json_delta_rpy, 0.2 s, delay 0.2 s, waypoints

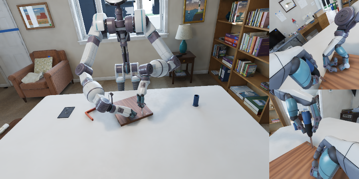R 634 79 28, -55 32 -77, 50 87 1, 0, tips 24 44 133, 27 73 135, 9 55 93. L 645 167 132, 2 -1 -100, -99 17 -3, 21, tips 21 -37 153, 33 -79 154, 8 -76 154. Base. Camera 1546 199 760, -87 -7 -49, -4 100 -9

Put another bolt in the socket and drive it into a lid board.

{"right": {"position": {"x": 0.5, "y": 0.3, "z": 0.3}, "thumb": {"thumb_x": 0.1, "thumb_y": -0.2, "thumb_z": 0.0}, "index": {"index_x": 0.0, "index_y": 0.1, "index_z": 0.0}, "middle": {"middle_x": 0.0, "middle_y": 0.0, "middle_z": 0.1}}, "left": {"position": {"x": -2.3, "y": -0.2, "z": -4.6}, "rotation": {"roll": 0.1, "pitch": 0.3, "yaw": 0.0}, "grip": 0.05, "thumb": {"thumb_x": 2.7, "thumb_y": -30.8, "thumb_z": -10.9}, "index": {"index_x": -3.0, "index_y": 21.2, "index_z": -7.1}, "middle": {"middle_x": -0.1, "middle_y": 10.5, "middle_z": -4.1}}, "base": {"forward": 0.2, "left": -0.3, "turn_left": 0.0}}
